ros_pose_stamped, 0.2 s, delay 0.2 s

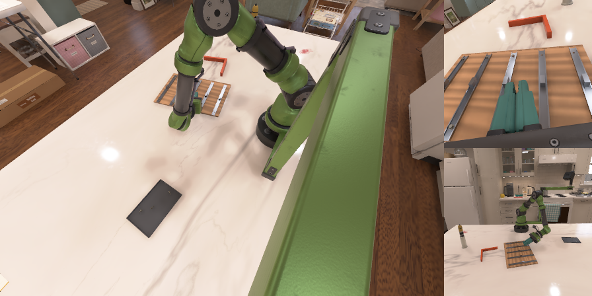R 372 30 53, 37 -86 -36, -92 -39 0, 5. Camera 12 442 530, 24 -44 -87, -88 -48 0
pose: {position: {x: 0.3717, y: 0.0299, z: 0.0526}, orientation: {x: 0.689, y: -0.454, z: 0.471, w: 0.310}}
gripper: {position: 0.0047}

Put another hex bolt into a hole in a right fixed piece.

pose: {position: {x: 0.3608, y: 0.0289, z: 0.0646}, orientation: {x: 0.788, y: -0.460, z: 0.353, w: 0.208}}
gripper: {position: 0.0032}
